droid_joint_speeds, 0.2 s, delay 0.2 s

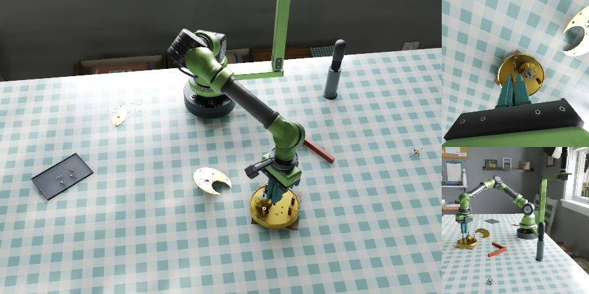R joints 22 50 62 91 -77 82 -94, 457 121 849, 7 -10 -99, -85 -53 -1, 8. Camera 1229 -98 1974, -64 7 -76, 11 99 0

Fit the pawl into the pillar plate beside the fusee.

[0.14, 0.05, 0.08, -0.04, 0.14, -0.05, 0.13, 0.91]
